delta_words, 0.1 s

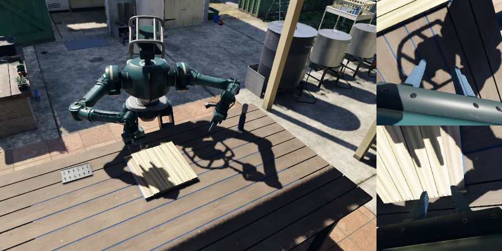R -216 1009 1081, 12 99 6, -86 13 -49, 47. L 186 932 1207, -29 96 3, 12 0 99, 54. Base. Camera 1104, 4 61 79, 100 -6 0

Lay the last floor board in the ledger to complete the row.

R right 0 tipaway 0 L right 0 tipaway 0 B497495505
